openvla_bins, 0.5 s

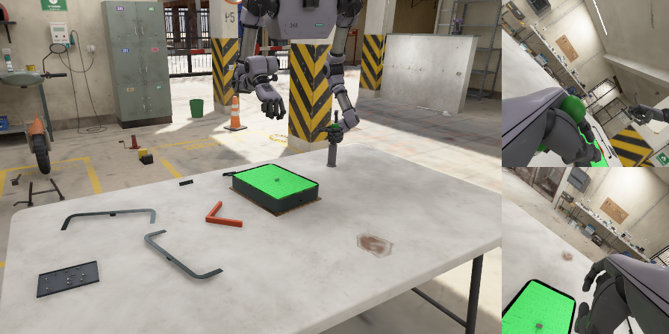R 87 -174 1355, 5 95 29, 46 24 -85, 8, tips 16 30 109, 22 62 109, 5 44 74, -11 40 66, -27 37 59. L 336 -162 1670, -88 13 -46, -48 -27 83, 8, tips 15 -16 127, 20 -35 117, 5 -44 78, -11 -39 76, -27 -36 73. Base. Camera 641, -1 -93 -37

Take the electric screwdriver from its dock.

128 128 128 128 128 128 21 128 128 128 128 128 128 128 128 128 128 128 128 128 128 128 127 98 116 128 128 128 0 128 128 128 128 128 128 128 128 128 128 128 128 128 128 128 128 128 128
